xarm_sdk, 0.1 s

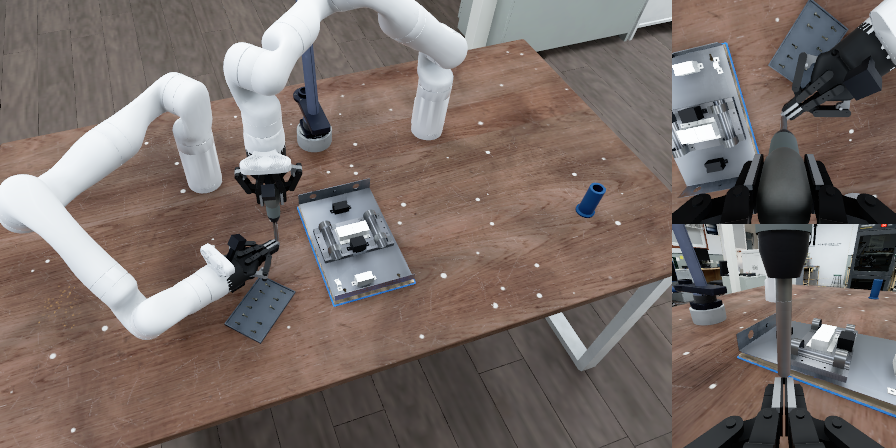R 393 -231 82, -45 87 -21, 89 46 0, 2. L 381 -209 245, 0 0 -100, -22 -97 0, 34. Camera 1131 -337 1096, -58 21 -78, 32 95 1
right.set_servo_cartesian([392.9, -231.0, 82.1, 180.0, -77.7, 117.7])
right.set_gripper_position(16)
left.set_servo_cartesian([381.2, -209.4, 245.1, -179.9, 0.0, -13.0])
left.set_gripper_position(341)

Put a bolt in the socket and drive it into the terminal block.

right.set_servo_cartesian([392.6, -231.0, 82.2, 180.1, -77.8, 117.6])
right.set_gripper_position(0)
left.set_servo_cartesian([381.3, -209.3, 245.1, -179.9, 0.0, -20.0])
left.set_gripper_position(2)
